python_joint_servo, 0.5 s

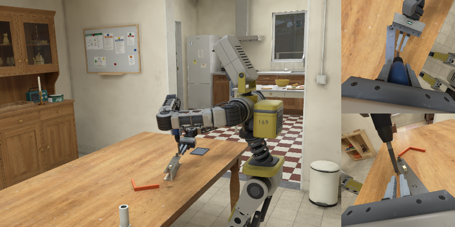R joints 51 39 -73 81 -48 52 -88, 451 -34 871, -8 91 -41, 100 8 0, 10. L joints 84 24 -77 96 -91 88 -10, 448 18 1004, 2 -24 -97, -98 -17 2, 36. Torso joints 424. Base. Camera -454 1612 1481, 50 -85 -19, -87 -50 -4
right.servo_j([0.897, 0.674, -1.276, 1.407, -0.844, 0.913, -1.534])
right.gripper.move(0.010)
left.servo_j([1.466, 0.427, -1.342, 1.671, -1.588, 1.528, -0.166])
left.gripper.move(0.036)
torso.move(0.424)
base.move(0.000, 0.000, 0.000)

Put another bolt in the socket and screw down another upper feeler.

right.servo_j([1.059, 0.859, -1.414, 1.451, -0.880, 0.992, -1.120])
left.servo_j([1.517, 0.176, -1.443, 1.348, -1.634, 1.619, -0.232])
left.gripper.move(0.027)
